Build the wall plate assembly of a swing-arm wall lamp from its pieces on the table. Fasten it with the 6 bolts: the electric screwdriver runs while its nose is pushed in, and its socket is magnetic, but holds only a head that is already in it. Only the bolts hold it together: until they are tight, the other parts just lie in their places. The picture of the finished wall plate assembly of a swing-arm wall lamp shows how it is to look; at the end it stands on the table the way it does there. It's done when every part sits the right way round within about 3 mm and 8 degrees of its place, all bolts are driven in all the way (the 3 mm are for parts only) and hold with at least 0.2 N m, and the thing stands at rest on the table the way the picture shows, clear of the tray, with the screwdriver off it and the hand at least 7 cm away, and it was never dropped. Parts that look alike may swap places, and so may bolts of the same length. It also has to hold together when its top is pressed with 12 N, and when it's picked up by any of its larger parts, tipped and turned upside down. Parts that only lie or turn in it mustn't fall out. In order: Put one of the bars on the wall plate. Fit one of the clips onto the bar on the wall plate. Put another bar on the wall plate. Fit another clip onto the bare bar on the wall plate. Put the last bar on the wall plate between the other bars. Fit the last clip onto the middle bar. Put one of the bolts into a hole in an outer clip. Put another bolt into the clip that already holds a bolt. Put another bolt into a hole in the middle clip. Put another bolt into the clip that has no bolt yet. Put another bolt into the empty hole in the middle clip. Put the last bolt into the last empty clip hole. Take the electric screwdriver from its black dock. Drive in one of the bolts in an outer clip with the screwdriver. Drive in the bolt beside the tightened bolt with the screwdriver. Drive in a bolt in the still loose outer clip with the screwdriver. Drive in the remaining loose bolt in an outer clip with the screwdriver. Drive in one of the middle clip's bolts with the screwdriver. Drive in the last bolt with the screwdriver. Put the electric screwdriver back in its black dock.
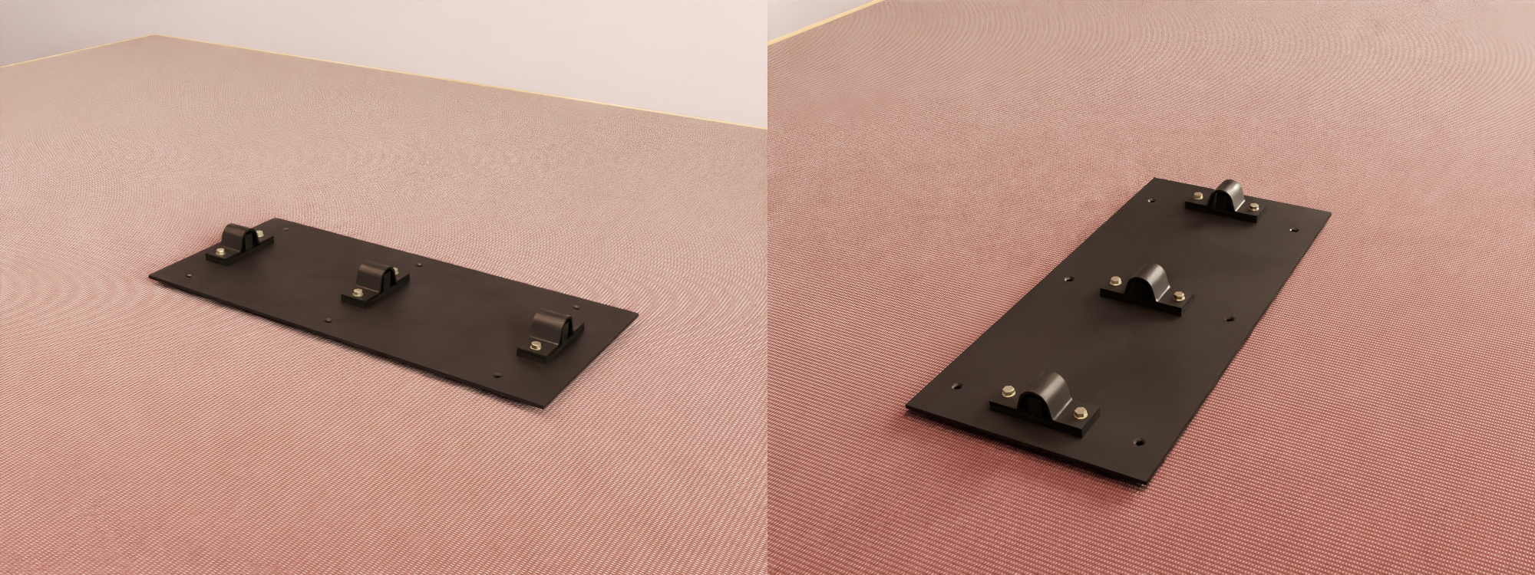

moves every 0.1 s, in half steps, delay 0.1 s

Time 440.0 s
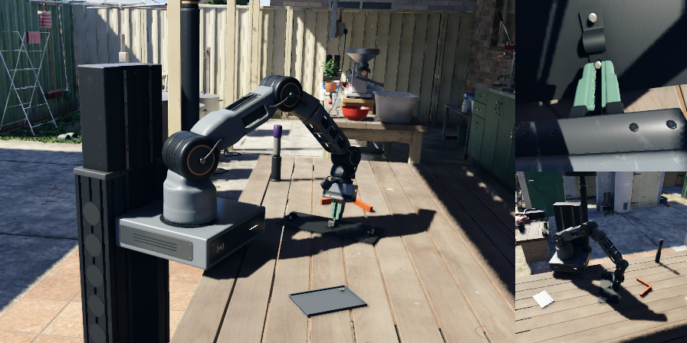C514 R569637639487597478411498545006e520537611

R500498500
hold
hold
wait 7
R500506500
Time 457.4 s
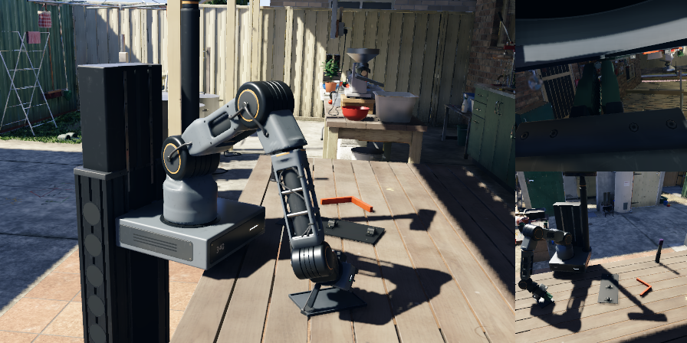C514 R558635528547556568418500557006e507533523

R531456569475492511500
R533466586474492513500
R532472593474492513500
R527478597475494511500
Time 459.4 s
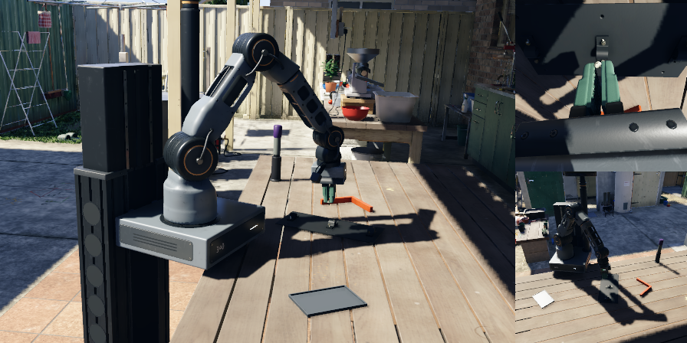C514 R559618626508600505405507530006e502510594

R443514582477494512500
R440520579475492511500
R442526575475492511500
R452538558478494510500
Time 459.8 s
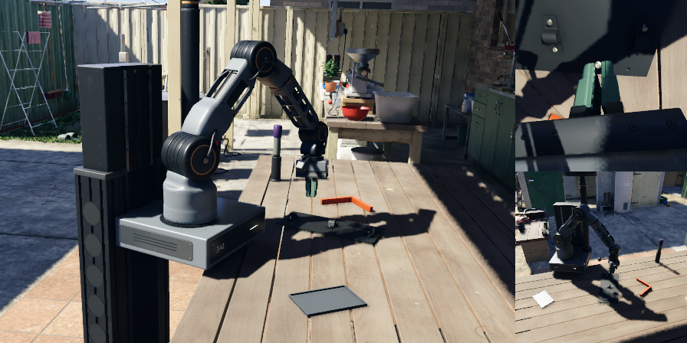C514 R547621644501599487403504525006e501515607

R463546539482496511500
R479538520
R492522507
R498508499500500500500
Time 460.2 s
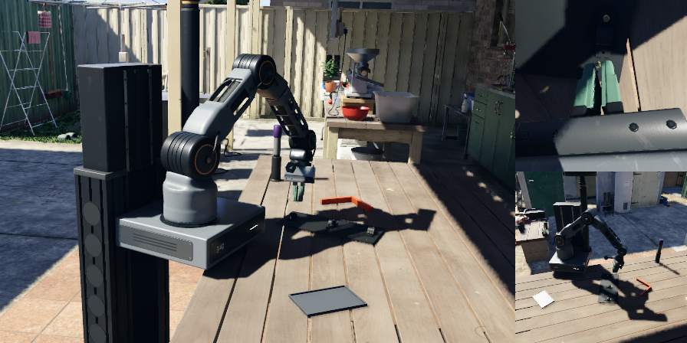C514 R539629654495596474402501521006e502524618

hold
hold
hold
hold
hold
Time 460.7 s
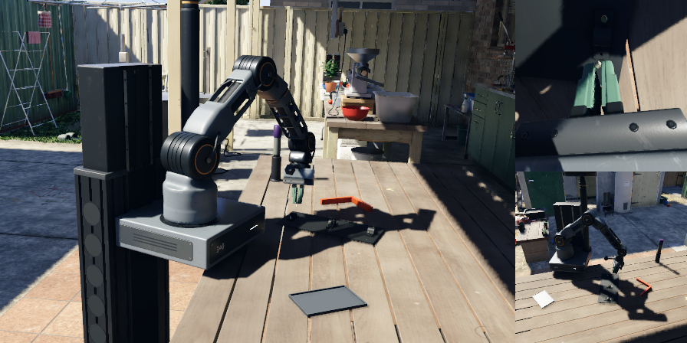C514 R539630654495596474402501521006e502525619

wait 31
R500504500
R500516500
R500526500499500502500
R499528502
R499522502
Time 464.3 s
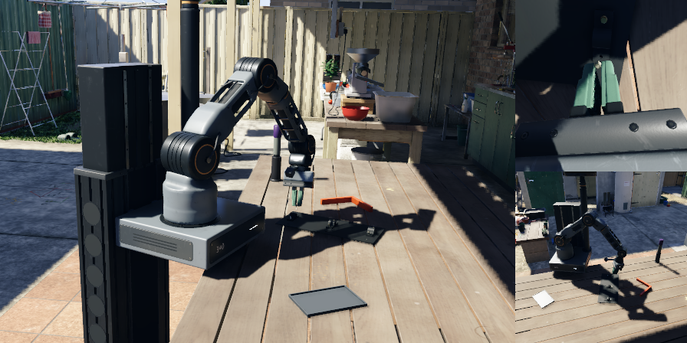C514 R539633654494596473402500521006e503527620

R497516501
R498510499
R498506499
hold
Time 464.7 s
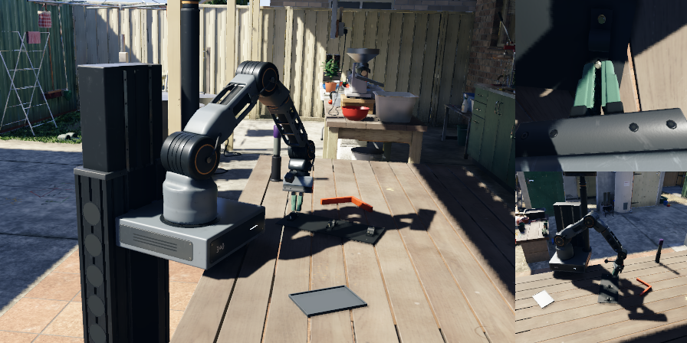C514 R539637654494596473402500521006e504529621

hold
R500500500
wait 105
R500500500499500497500
hold
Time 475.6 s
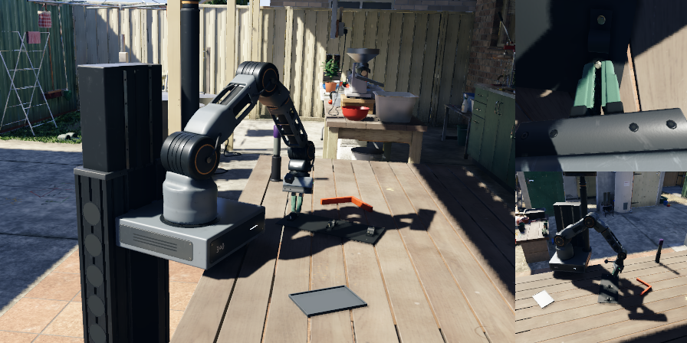C514 R539638654494596473402500521006e504529621

R500498500
hold
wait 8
R500502500
R500506500
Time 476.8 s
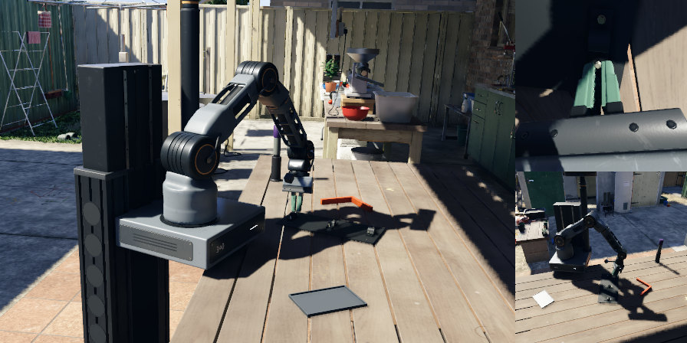C514 R539637654495596473402501521006e504529621

R500510500
hold
hold
R500500500
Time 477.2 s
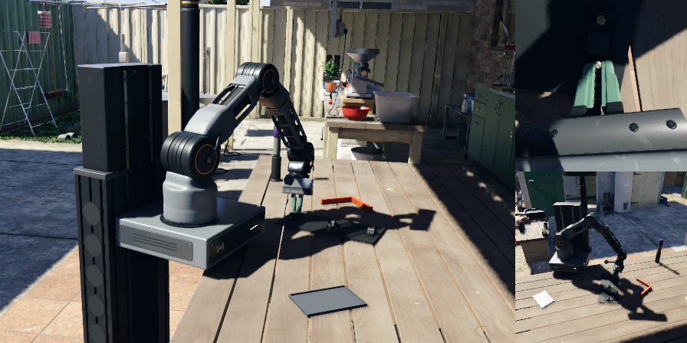C514 R539639654495596473402501521006e504530622

hold
hold
hold
hold
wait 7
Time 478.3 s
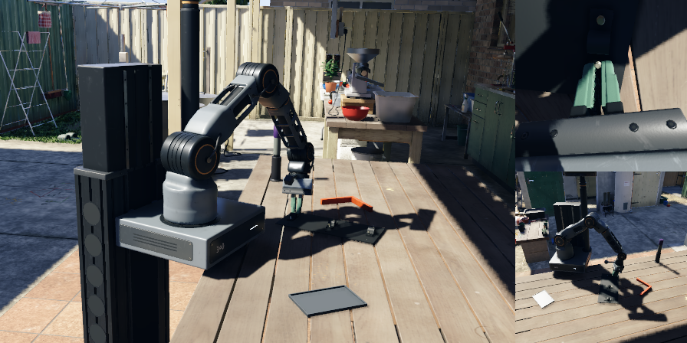C514 R539639654495596473402501521006e504530622

hold
hold
hold
hold
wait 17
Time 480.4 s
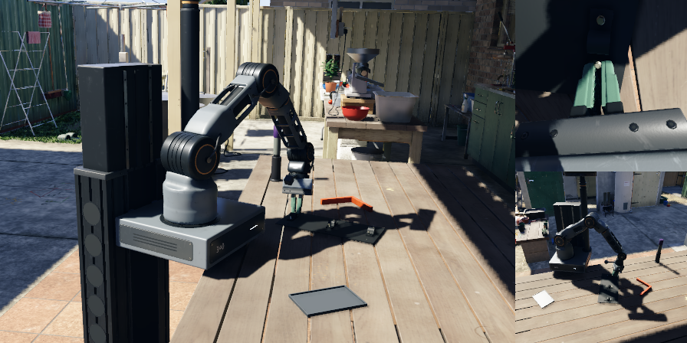C514 R539639654495596473402501521006e504530622

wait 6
R500500500500500500515
R500500500500500500510
hold
hold
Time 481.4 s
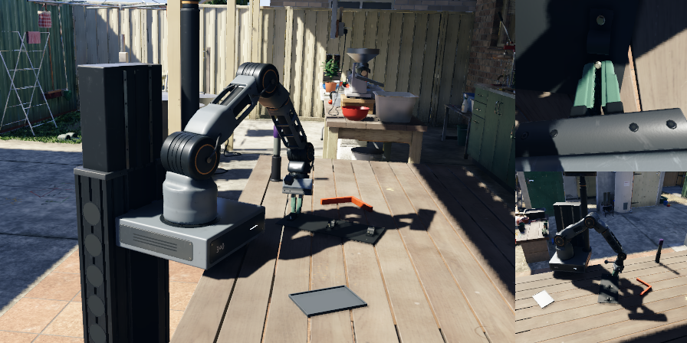C514 R539639654495596473402501521006e504530622

hold
hold
hold
R500494500
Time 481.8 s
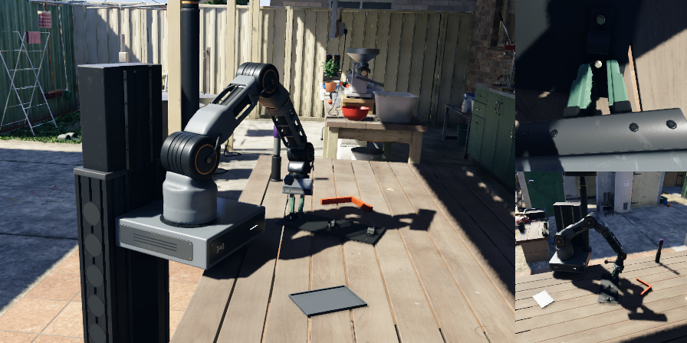C514 R539639654495596473402501521016e504530622

R500488500
R500480500
R498474499
R501462498
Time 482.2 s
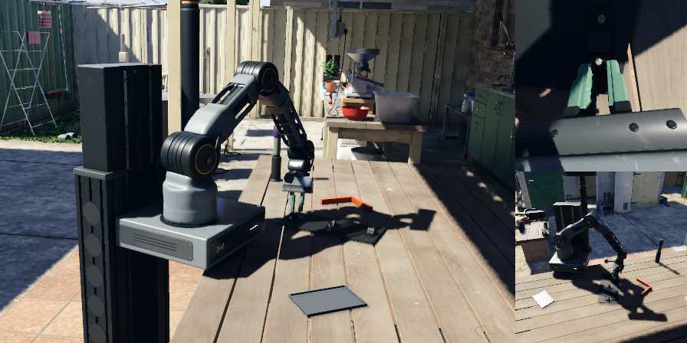C514 R539637654495596473402501521016e503528621

R501452498
R501454498
R501464498
R501478498
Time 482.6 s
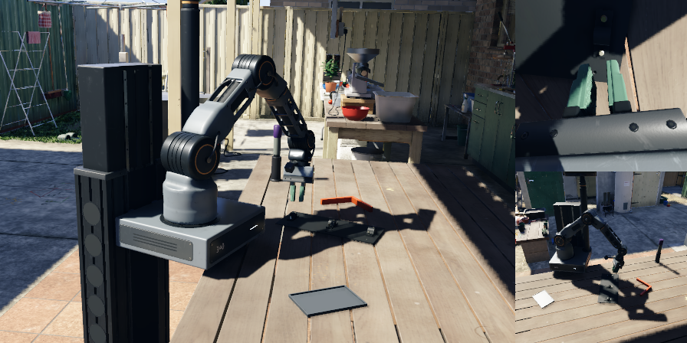C514 R539628654495596473402501521016e501523618

hold
hold
hold
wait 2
B499500502
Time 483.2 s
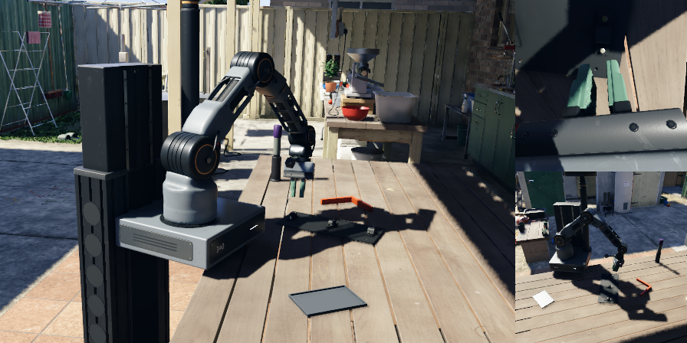C514 R539625654495596473402501521016e500522617

R495500504 B497500509
R489500512500496500500 B493500519
R480500523500492500500 B488500531
R474500529500490500500 B484499542
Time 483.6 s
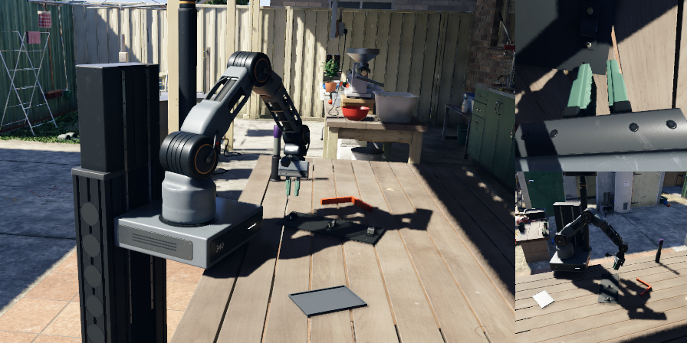C514 R533625659496596473401501516016e498522619

R471498530500490500500 B481499552
R471500527500492500500 B478499559
R475500520500492500500 B475498565
R477500516500492500500 B472498573
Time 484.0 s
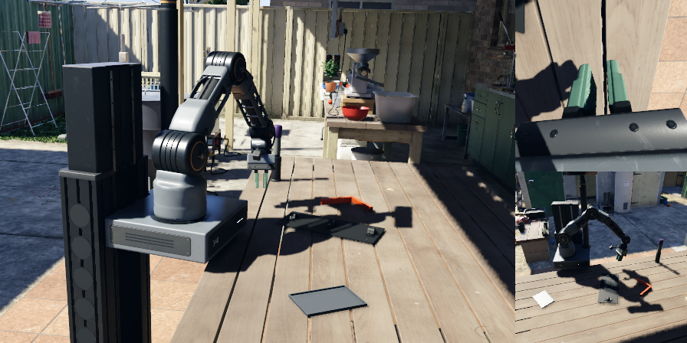C514 R505625680502596473400501494016e481523631

R478500515500494500500 B470498576
R482500511500496500500 B469498578
R486500508501496498500 B469498581
R491498504 B469497582
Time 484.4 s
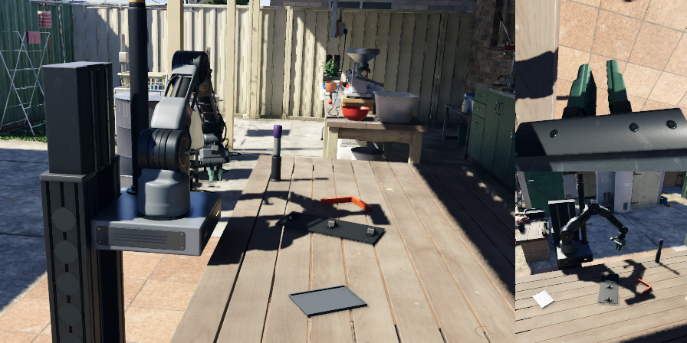C514 R465625697510596474405501467016e455524643

R495498501500498500500 B469498581
R498500499 B470498576
R509500496500502500500 B472498571
R516500496500504500500 B474498567
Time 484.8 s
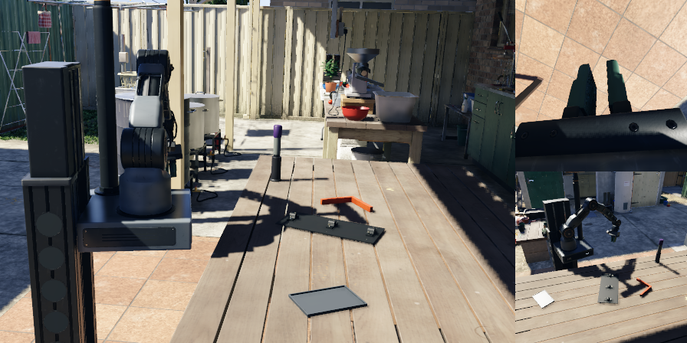C514 R424625702516596478416501445016e427524647

R518500497500504500500 B477498559
R524500498500506500500 B480499550
R531500499500508500500 B483499542
R533500499500508500500 B487499532
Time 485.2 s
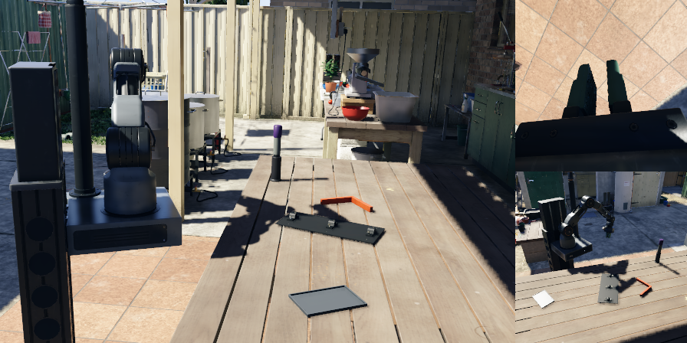C514 R400625699519596480424502435016e407523646

R535500500500508500500 B492499522
R539498500499510502500 B496500510
R538500499499510502500 B503500507
R523500500 B514500516
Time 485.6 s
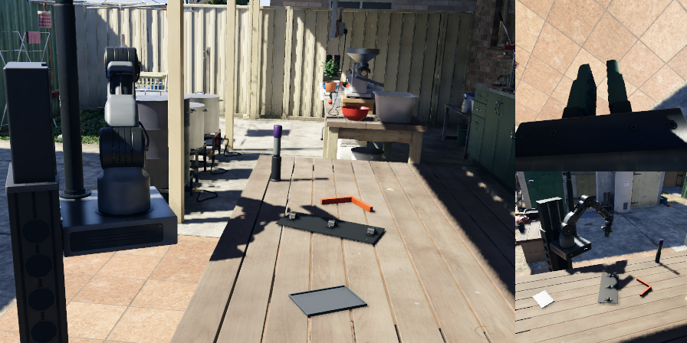C514 R398625698518596479423501436016e403523645

R496500500500498500500 B526500533
R469500498500492500500 B538501549
R452500495500488500500 B547502562
R454500492500488500500 B554503570
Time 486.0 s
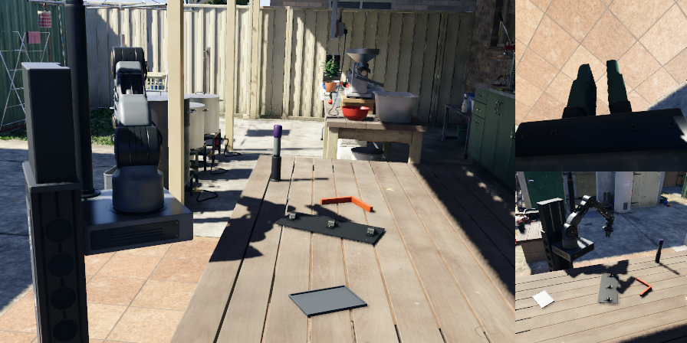C514 R395625701521596482432501427016e407522649

R463500488500490500500 B560504575
R476500490500492500500 B562504577
R485500494 B561504575
R497500498 B557504571
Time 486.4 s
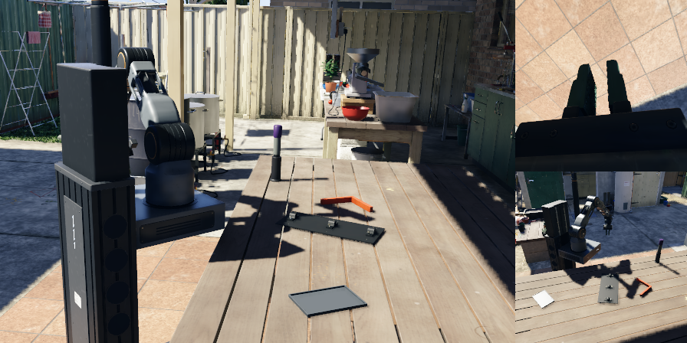C514 R386625706525596488455501411016e411523657

R505500503 B551504564
R515500511500504500500 B543503552
R522500518500508500500 B533502538
R533500526500512500500 B520501522
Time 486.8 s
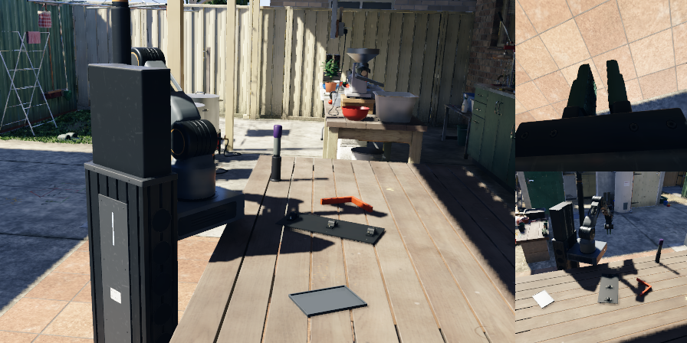C514 R384625711527596493470501405016e417523668

R539500528502512501500 B508501509
R540500526502512501500
R535498520500510500500
R520498514500506500500
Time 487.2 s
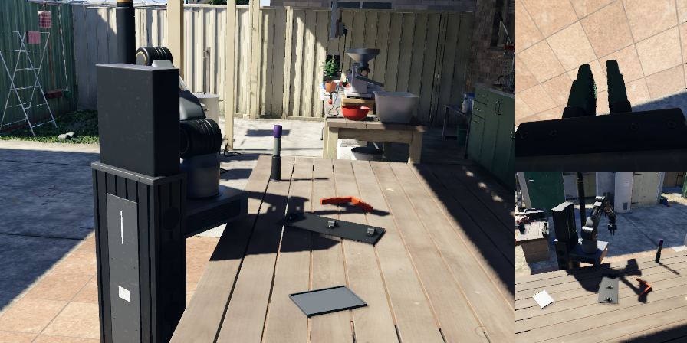C514 R392625718526596491464501407016e422522674

R509500505
R502500501
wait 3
R500500500500502500500
R500500500500500500500 B500500500
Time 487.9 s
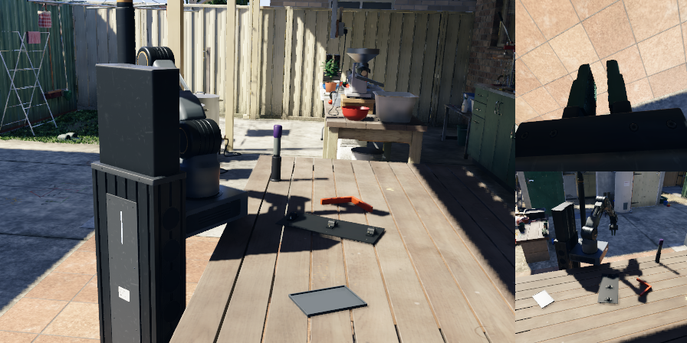C514 R394625719526596491462501407016e423522675

hold
hold
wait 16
R500494500
R500488500500500500540
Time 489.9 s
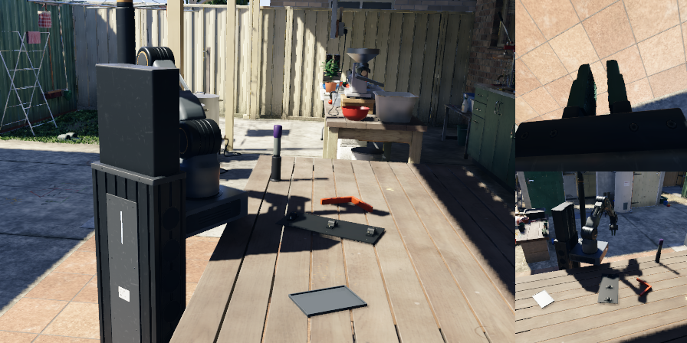C514 R394625719526596491462501407016e423522675

R508468502502502501540
R520446509503508502540
R543434518504514505540
R567436525506518506540
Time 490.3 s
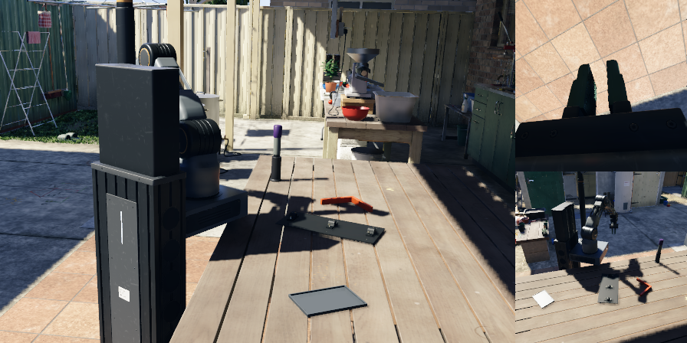C514 R395619720525597492460502408016e426518673

R584442530508520507540
R589448533509520505533
R591452534509520505500
R593454535509518505500
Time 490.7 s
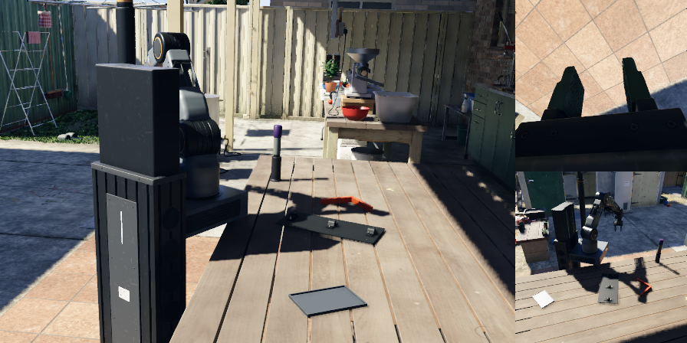C514 R411606726519598494448505415051e438510669

R594454536508518507500
R597458536506518506500
R597458536507520504500
R597458536509520505500
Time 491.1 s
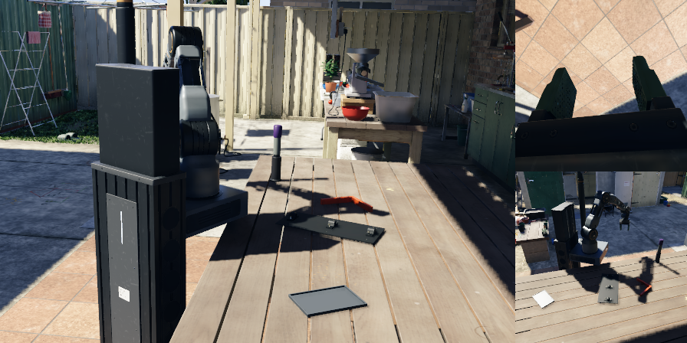C514 R432596734513599497436506423066e449506666

R596458537509518505500
R596462537507518504500
R594466536507518504500
R597468536509518505500
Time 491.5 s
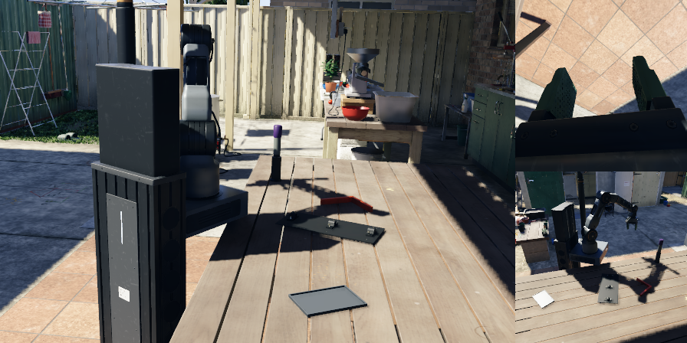C514 R452588742509600501426507433066e457504664

R597468536509518505500
R597468533509520505500
R595470532508520507500
R597472533509518505500
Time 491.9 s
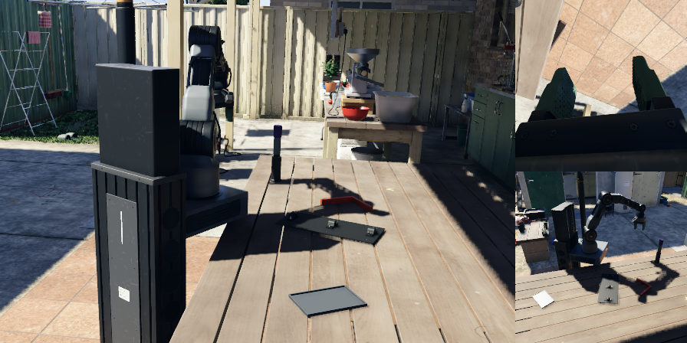C514 R473581749505600505417507445066e464505666

R599474537509518505500
R600478539509520505500
R601480540508522507500
R603482541508522507500
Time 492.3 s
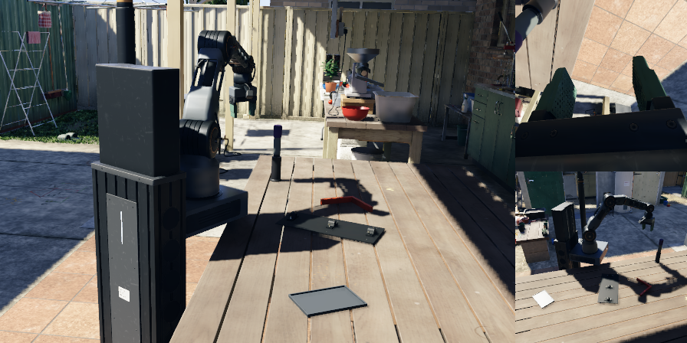C514 R494575757502599511410506458066e472509672

R605488542509522505500
R605494542510522506500
R592508537510522506500
R572530528509520505500
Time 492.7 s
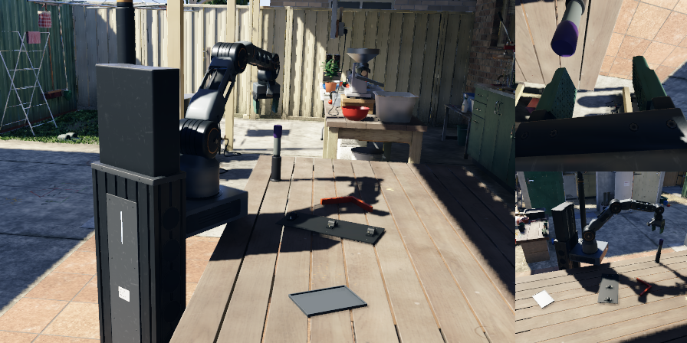C514 R516572766499599517404503473066e483519681

R543534518507514504500
R518526508
R502512501
hold
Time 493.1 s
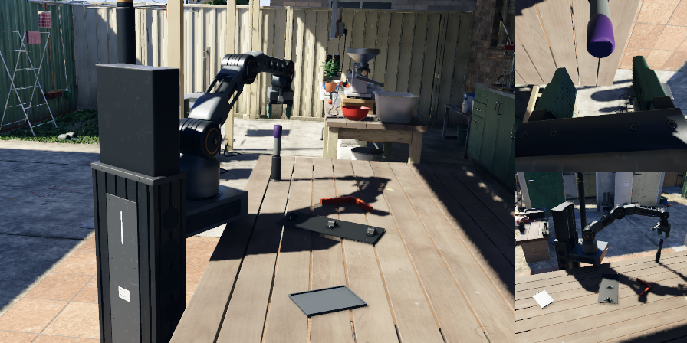C514 R527578770497598521401501483066e489526685

hold
R500500500
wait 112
R500502500500500500490
R500524500
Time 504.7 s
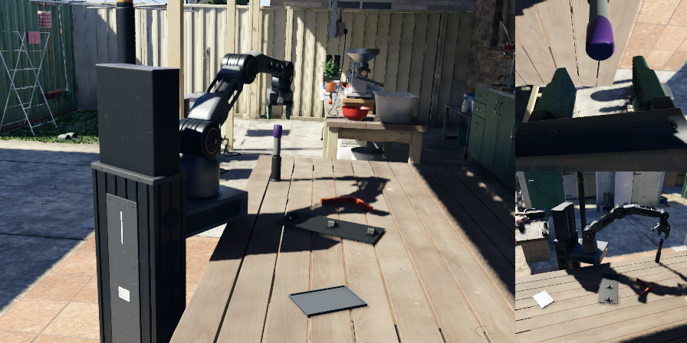C514 R526579770498598521401501483066e489526685

R501554498
R499566497
R499560497
R499548497
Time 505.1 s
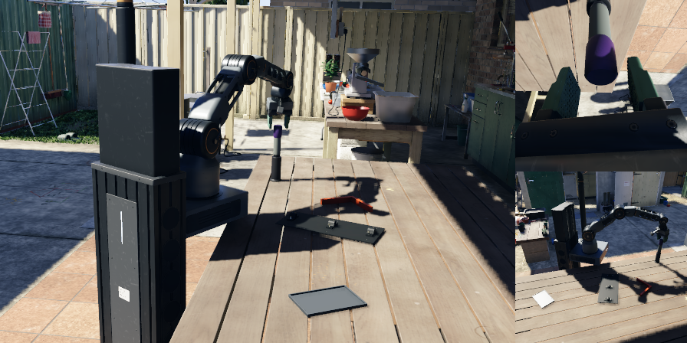C514 R526589770497598521401501483056e489527685

R499540497
R498528499
R498518499
R500508500
